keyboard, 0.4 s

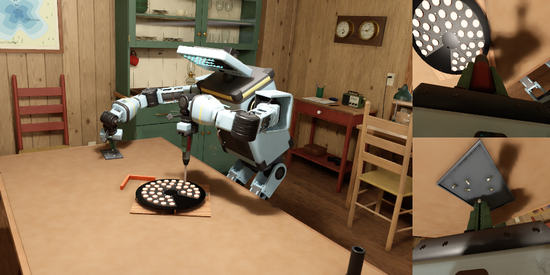R -475 678 1958, -2 90 44, -100 -1 -3, 2. L -55 523 1556, -1 100 0, 45 1 89, 32. Base. Camera 719, 2 29 96, 100 -6 0

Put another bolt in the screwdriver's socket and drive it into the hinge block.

R> x2 L> x32
